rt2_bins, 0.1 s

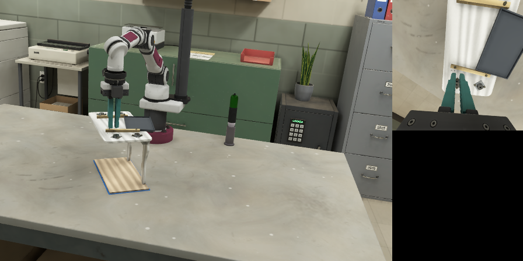R 526 3 224, 0 0 -100, -57 82 0, 8. Camera 1778 473 669, -94 -15 -32, -19 98 9

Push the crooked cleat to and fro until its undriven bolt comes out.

0 118 127 128 128 128 128 226
